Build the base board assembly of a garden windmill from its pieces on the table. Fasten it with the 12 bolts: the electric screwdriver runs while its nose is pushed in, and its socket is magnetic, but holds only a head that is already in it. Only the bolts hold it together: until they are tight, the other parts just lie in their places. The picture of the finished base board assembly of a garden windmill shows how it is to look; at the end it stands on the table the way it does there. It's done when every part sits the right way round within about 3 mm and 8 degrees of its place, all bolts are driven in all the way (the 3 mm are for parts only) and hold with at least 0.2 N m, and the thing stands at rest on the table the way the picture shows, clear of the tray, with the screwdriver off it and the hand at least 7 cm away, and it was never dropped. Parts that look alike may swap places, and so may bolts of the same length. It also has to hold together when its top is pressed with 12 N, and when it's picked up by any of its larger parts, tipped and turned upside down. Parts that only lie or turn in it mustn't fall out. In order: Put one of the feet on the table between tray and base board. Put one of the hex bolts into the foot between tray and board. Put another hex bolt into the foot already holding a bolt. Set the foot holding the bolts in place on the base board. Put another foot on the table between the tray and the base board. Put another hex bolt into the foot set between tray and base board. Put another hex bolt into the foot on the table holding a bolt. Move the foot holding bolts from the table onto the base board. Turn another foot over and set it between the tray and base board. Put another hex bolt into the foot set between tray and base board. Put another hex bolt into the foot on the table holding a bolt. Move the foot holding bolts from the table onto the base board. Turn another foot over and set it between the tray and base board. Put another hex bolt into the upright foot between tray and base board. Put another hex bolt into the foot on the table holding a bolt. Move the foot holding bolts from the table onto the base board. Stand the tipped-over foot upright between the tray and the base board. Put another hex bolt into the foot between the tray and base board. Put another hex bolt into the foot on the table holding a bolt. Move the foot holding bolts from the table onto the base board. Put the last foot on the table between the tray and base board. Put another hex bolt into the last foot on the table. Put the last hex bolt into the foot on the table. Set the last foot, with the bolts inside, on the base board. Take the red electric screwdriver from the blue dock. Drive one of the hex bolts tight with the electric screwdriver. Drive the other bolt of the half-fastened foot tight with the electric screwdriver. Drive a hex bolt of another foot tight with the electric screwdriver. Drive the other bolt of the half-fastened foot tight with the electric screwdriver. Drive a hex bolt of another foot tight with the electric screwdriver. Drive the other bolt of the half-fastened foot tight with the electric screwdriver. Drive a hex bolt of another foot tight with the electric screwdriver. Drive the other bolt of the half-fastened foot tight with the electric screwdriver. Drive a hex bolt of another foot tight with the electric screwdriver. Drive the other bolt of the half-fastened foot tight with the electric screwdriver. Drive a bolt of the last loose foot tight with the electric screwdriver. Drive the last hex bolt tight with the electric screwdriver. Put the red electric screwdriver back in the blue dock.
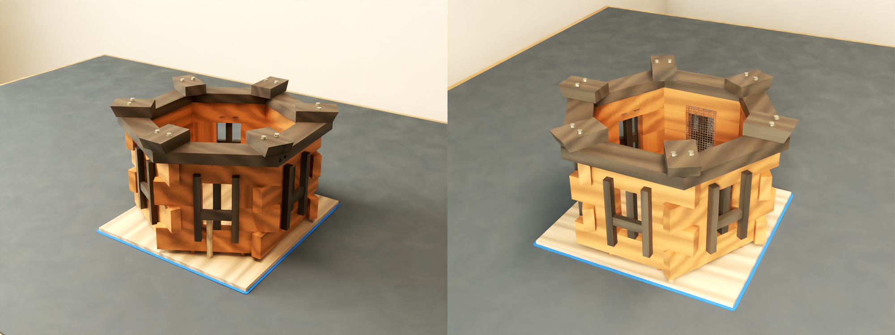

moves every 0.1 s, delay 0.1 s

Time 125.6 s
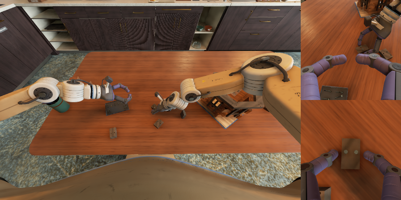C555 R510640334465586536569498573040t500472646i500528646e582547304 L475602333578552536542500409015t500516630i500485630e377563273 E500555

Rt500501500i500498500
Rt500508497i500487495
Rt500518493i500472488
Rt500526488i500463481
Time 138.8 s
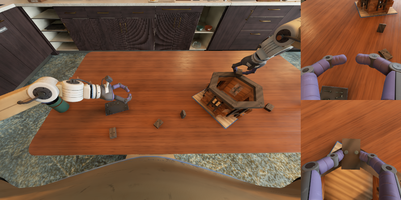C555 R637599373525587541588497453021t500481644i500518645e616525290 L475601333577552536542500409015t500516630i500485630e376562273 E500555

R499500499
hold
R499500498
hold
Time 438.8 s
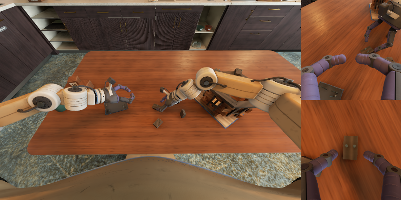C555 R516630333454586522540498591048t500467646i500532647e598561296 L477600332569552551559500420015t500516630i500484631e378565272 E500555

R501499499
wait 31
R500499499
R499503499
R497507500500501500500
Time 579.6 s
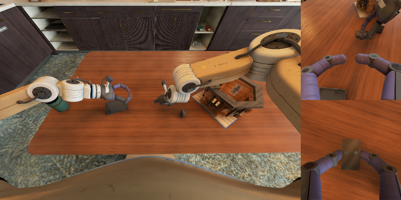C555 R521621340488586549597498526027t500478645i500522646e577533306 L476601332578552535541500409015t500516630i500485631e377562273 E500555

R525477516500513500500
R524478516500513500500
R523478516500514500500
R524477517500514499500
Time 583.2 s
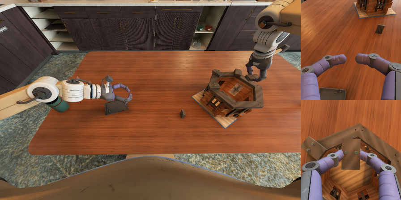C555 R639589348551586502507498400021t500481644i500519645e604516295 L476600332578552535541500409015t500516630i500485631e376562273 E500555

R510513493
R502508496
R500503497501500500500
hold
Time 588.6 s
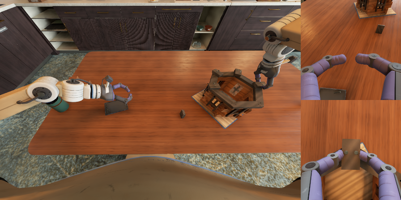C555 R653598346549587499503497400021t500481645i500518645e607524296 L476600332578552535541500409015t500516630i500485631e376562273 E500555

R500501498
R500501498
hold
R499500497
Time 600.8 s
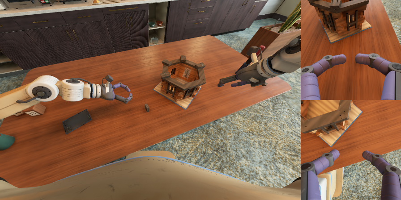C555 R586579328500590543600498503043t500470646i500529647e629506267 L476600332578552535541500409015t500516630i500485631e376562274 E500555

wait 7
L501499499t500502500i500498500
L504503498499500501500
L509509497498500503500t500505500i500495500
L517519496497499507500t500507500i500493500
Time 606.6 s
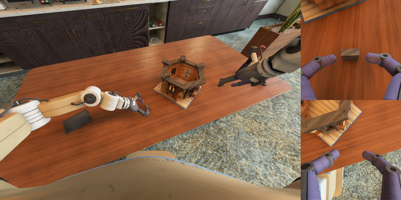C555 R586579328500590543600498503043t500470646i500529647e629505267 L495633331562572531545500411049t500533631i500467632e400575286 E500555

L508509503
L506506502
hold
hold
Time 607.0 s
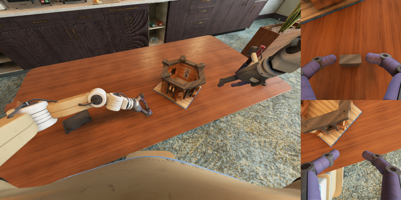C555 R586579328500590543600498503043t500470646i500529647e629505267 L498636333562572531545500411049t500533631i500467632e403577287 E500555

Lt500495499i500505499
Lt500488499i500512499
hold
Lt500494499i500506499
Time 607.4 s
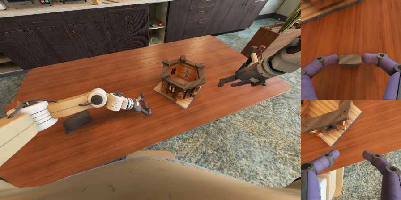C555 R586579328500590543600498503043t500470646i500529647e629505267 L498636332562572531545500411031t500524630i500476631e403577287 E500555

Lt500502499i500501499
Lt500499498i500506497
Lt500495497i500510495
Lt500492497i500512495
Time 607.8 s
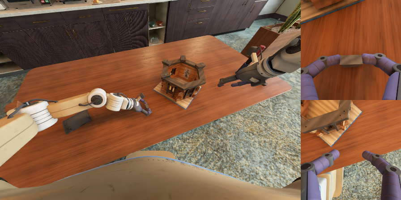C555 R586579328500590543600498503043t500470646i500529647e629505267 L498636332562572531545500411030t500524629i500478630e403577287 E500555

hold
Lt500492497i500511496
hold
hold
hold
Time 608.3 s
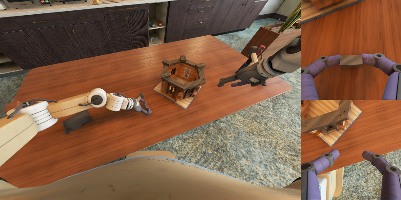C555 R586579328500590543600498503043t500470646i500529647e629505267 L498636332562572531545500411028t500523629i500478630e403577287 E500555

Li500512495
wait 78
L499496499
L499489499
L498480498501501501500
L498472496502504502500
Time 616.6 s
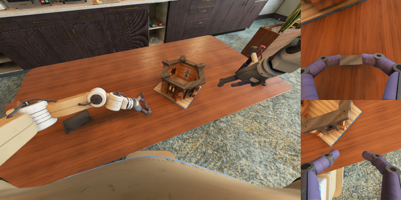C555 R586579328500590543600498503043t500470646i500529647e629505267 L498632332561572531545501410028t500523629i500478630e403575287 E500555

L499472495506511503500
L499480494510519504500e496482509
R497499498500499500500 L498487494514526505500
R494499497499498500500 L498490493515528505500
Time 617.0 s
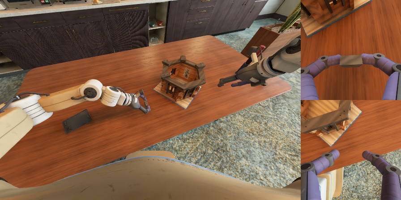C555 R586579328500590543600498503043t500470646i500529647e629506267 L497624330564572527527512404028t500523629i500478630e400569290 E500555

R488499497497495500500t500499500i500501500 L498491492516528505500
R480499497495491500500 L499490492516528504500
R473498496493488500500 L499490491516528503500
R467497495491485501500t500499500i500501500 L498490491516528502500
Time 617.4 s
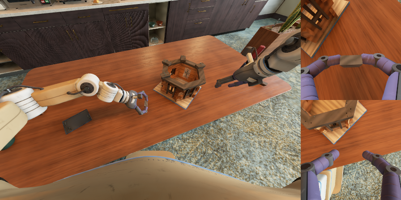C555 R580579327496592538599499512044t500469646i500530647e625503271 L498620327568572517486535407028t500523629i500478630e399564293 E500555

R463497494491482502500t500499500i500502500 L498490492517528501500e498486505
R462499493491481502500t500499500 L498491492517528500500
R461499494491481503500t500499500 L499490491517527499500
R461499494491482503500t500499500 L499490491517526498500
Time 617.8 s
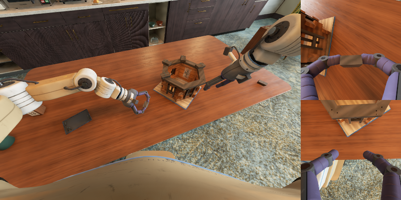C555 R565579324487596524593504536046t500468646i500531647e617501278 L498617324571570506453555431028t500523629i500478630e398559294 E500555

R459498493492482504500t500498500i500501500e476496519 L499490491518527497500
R459499493492482505500 L498491491518527497500
R459500493492481506500i500502500 L499490490518527496500
R460500493493481507500t500499500 L500491490518527495500
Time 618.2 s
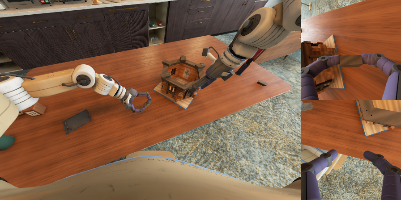C555 R547579322478597507580514558049t500467646i500532647e607500286 L497613320575566496436570469028t500523629i500478630e398555295 E500555

R461500494494482508500t500499500 L500490491518526494500
R461499494494482508500t500499500i500501500 L500490491518526493500e504487506
R462499494494482508500t500499500i500502500 L499490491518526493500
R462500493495482509500t500499500 L499491491519525492500
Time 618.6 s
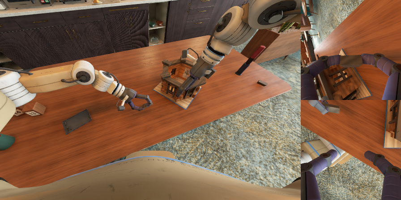C555 R531579319468594491560528575051t500466646i500534647e597502293 L498609316577562484439578512028t500523629i500478630e399550297 E500555

R461501492495482510500t500498500 L499490491519525490500
R462501493495483510500 L500491491518524490500
R463503493495484510500i500501500 L500491491518524489500
R467506492496486510500 L500491490518524488500
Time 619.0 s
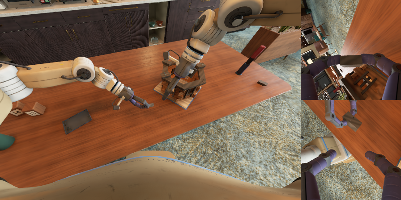C555 R512580315460587472532542585054t500464646i500535647e586507298 L497605311577557471465576556028t500523629i500478630e401547298 E500555

R473510491498490508500 L500491491518523487500
R479514490 L500491492518523487500
R486514491500499502500 L500491491517522487500
R492510493 L500491492517520487500
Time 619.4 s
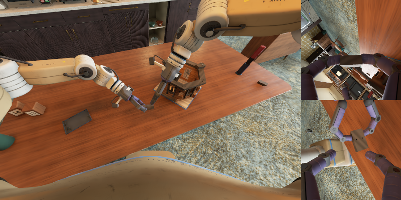C555 R503585312457584467521545587055t500464646i500535647e581512301 L497602308576552461496564577028t500523629i500478630e403544300 E500555

R497505496 L500493493513516489500
L500495494509511492500
L500496496505506495500
R501499499 L500498498502503498500
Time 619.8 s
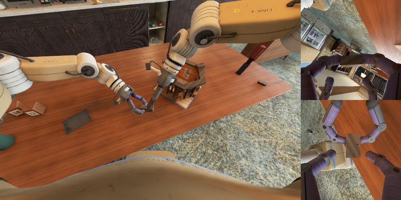C555 R502587311456583467521545587055t500464646i500535647e580514302 L496600305574548454521548585028t500523629i500478630e404542300 E500555

hold
L501499499500500500500
hold
hold
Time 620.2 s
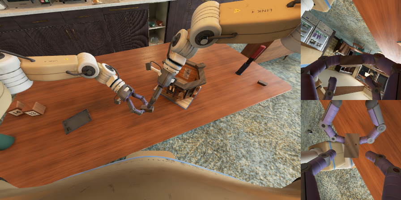C555 R502587311456584467521545587055t500464646i500535647e580514302 L496600305574548453523548585028t500523629i500478630e404542300 E500555

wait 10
R499502498
R497505497499501499500
R495510495498501499500
R494513494
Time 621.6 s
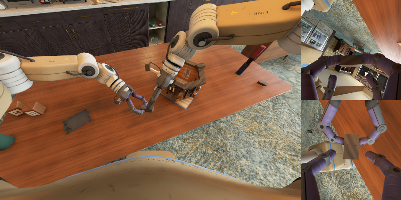C555 R501590310457583466522546586055t500464646i500535647e579515303 L496600305574548453523548585028t500523629i500478630e404542300 E500555

R494512493
R495509494
hold
R500501498 Li500512496
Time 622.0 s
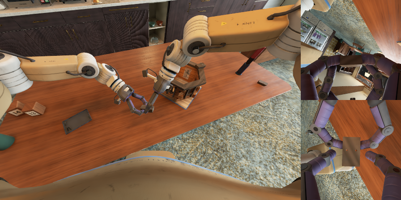C555 R498594309457583465522547586055t500464646i500535647e577518303 L496600305574548453523548585028t500523629i500478630e405542300 E500555

hold
Rt500509500i500490500
Rt500512500i500488500
Rt500512500i500488500 Li500512495
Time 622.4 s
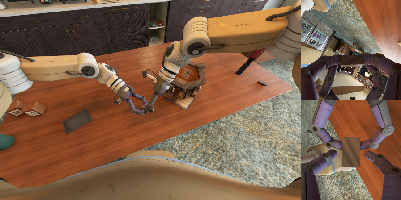C555 R498594309457583466522547586041t500471646i500529647e577518303 L496600305574548453523548585028t500523629i500478630e404542300 E500555

Rt500506500i500495500
Rt500509498i500486496
Rt500518493i500473489
Rt500526488i500462480
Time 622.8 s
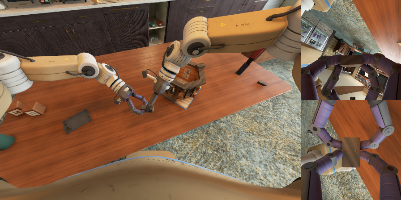C555 R498594309457583466522547586028t500477646i500522646e577518303 L496600305574548453523548585028t500523629i500478630e404542300 E500555

Ri500463481
Rt500526489i500462481
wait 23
Li500512494
hold
hold
hold
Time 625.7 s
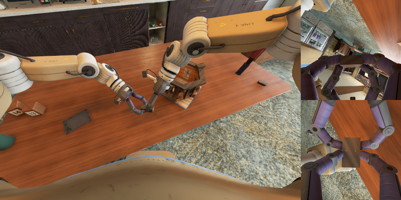C555 R498594309457583466522547586027t500478645i500522646e577518303 L496600305574548453523548585028t500523630i500478630e405542300 E500555

hold
Lt500493498
hold
hold
Lt500493497
hold
hold
hold
hold
hold
hold
Li500512495
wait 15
Li500511495
Lt500497499i500505498
Lt500501500i500499500
Lt500503500i500498500
Lt500504500i500496500
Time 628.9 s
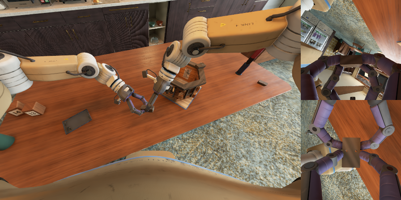C555 R498594309457583466522547586027t500478645i500522646e577518303 L496600305574548453523548585031t500524630i500477630e404542300 E500555

Lt500510502i500490501
Lt500508502
Lt500505501
Lt500501500
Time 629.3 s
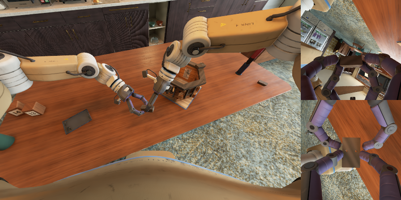C555 R498594309457583466522547586027t500478645i500522646e577518303 L496600305574548453523548585049t500534632i500468631e404542300 E500555

L497496500
L493493504t500499499i500501500
L483490509500499501500
L474489515499498504500t500497499i500503499
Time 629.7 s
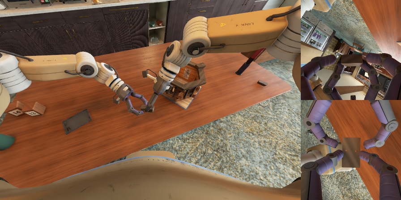C555 R498594309457583466522547586027t500478645i500522646e577518303 L493598308574548454522548585049t500533631i500468631e403540300 E500555

R501497499 L469495516495494511500t500498500
R502495500 L469504514491490520500t500496500i500507498
R505497504502502500500 L469511512489486526500t500494497i500510496
R507502508504504499500 L470514512490484528500t500493497i500511496
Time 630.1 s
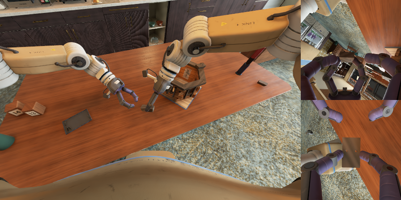C555 R499593309457583466522547586027t500478645i500522646e578517303 L482599313569558456504557582041t500530630i500472630e401534299 E500555

R509510511507507498500 L471516512491482528500t500492497i500510497
R510518513510509497500t500525488 L472516512492481527500t500494499i500507499
R511524514512511497500 L472515512493480526500t500495500e511488504
R511526515512512497500 L472516513495479526500t500496500i500504500
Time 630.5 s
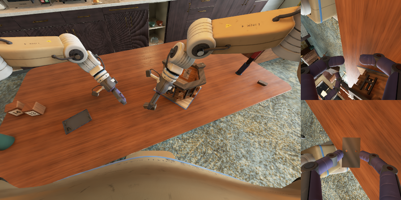C555 R502599315456588480533536587027t500479645i500522646e582519303 L469606319554576464460561569021t500521627i500484626e403529300 E500555

R511527515513513497500t500525489 L471516514496478525500t500496500i500504500
R510527515513513498500 L471517513497477524500t500501503i500497504
R509526515513512498500 L472516512499477523500t500501503
R509526516513512498500 L472516512500475523500t500499502i500498503
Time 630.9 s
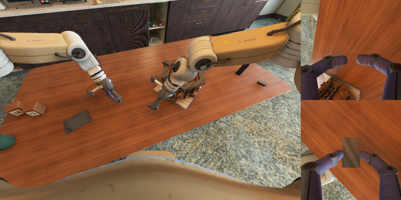C555 R507613323459591506551518584027t500479645i500522646e584525304 L455615327533591475419541543019t500519630i500484629e406529301 E500555

R508525515513512499500 L472517511502475522500t500498500i500502500
R509525514513512500500e498517502 L472518511503475521500t500496498i500507498
R509522512511510500500 L471517511504474520500t500494497i500510496e508506503
R507517510509508500500 L470517511506473520500t500493497i500510495
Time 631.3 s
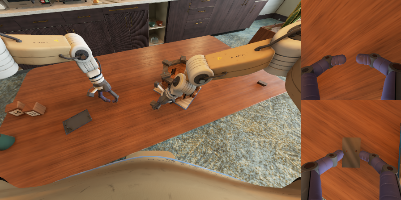C555 R510621329462589526563504577027t500479645i500522646e584530305 L444621332514598484402516515012t500515629i500487629e407530302 E500555

R505510508507506500500 L472515512508474519500i500507497
R504509503505504500500 L475516510508477516500t500496499i500505498
R502503502 L480510509507482512500t500497500i500503500
R501500500501501500500 L486506505505487508500t500502503i500494505
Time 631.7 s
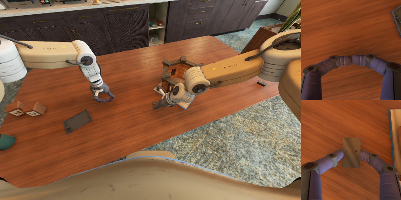C555 R512627333465586536569498573027t500479645i500522646e583535305 L432630338493600496402492479000t500509627i500495626e409534302 E500555

L493502502503493505500
L497500500
Lt500501501
hold
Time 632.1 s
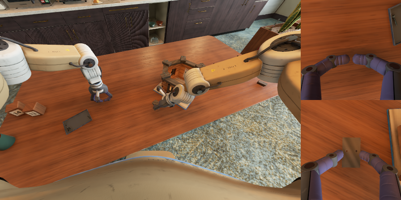C555 R512627333465586536569498572027t500479645i500522646e583535305 L429631339488599498405488471006t500512630i500489630e410535303 E500555

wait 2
B500501501
B501504511
R500499499 B501511527
B502518544
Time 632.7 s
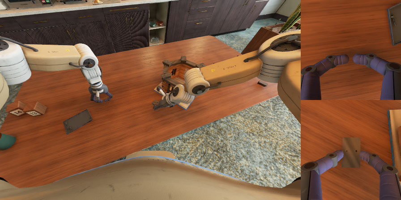C555 R512627333465586536569498572027t500479645i500522646e580535306 L428631339487599498405487471006t500512630i500489630e407535302 E500555

B502524557
B502527566
B502528569
L501498498 B502527565
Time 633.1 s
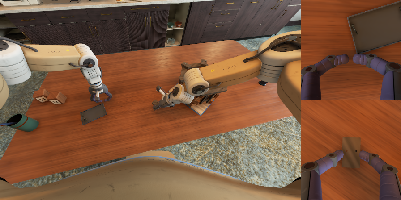C555 R512628333465586536569498572027t500479645i500522646e580535307 L429631339488599498405488471006t500512630i500489630e407535300 E500555

B502524557
B502518543
B501511527
hold
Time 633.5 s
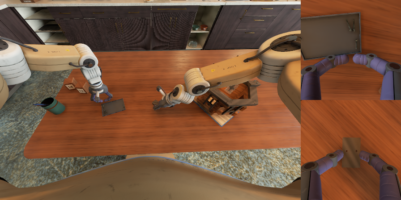C555 R513628333465586536569498572027t500479645i500522646e584535305 L429631339488599498405488471006t500512630i500489630e410535302 E500555

hold
hold
hold
hold
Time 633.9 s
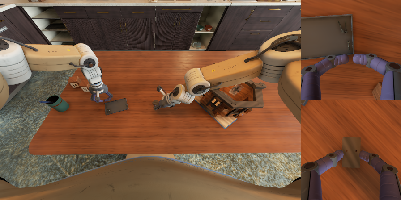C555 R512628333465586536569498572027t500479645i500522646e583535305 L429631339488599498405488471006t500512630i500489630e410535303 E500555

hold
hold
hold
hold
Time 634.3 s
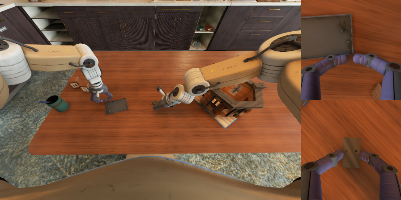C555 R512628333465586536569498572027t500479645i500522646e583535305 L429631339488599498405488471006t500512630i500489630e410535303 E500555

hold
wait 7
R500499499
R500504499 L500499499
R500509499 L500500499
